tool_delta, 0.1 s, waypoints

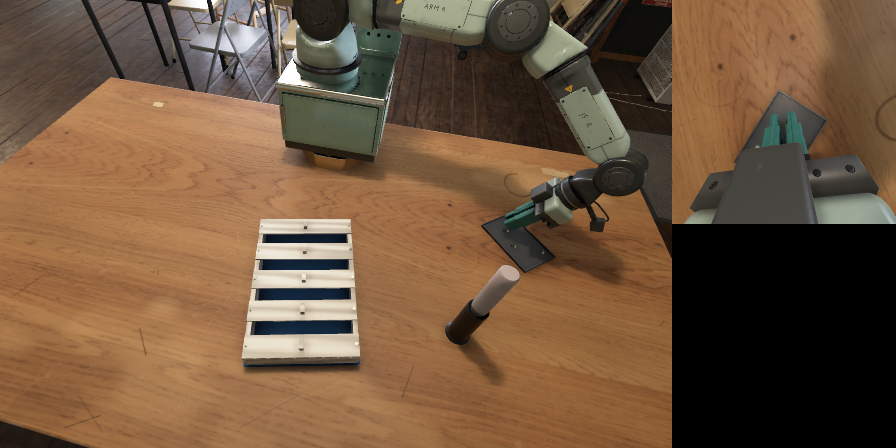R 438 605 494, -44 88 17, 38 1 93, 11. Camera 651, 3 79 62, 100 -4 0

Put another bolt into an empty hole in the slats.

R486501522496511506500
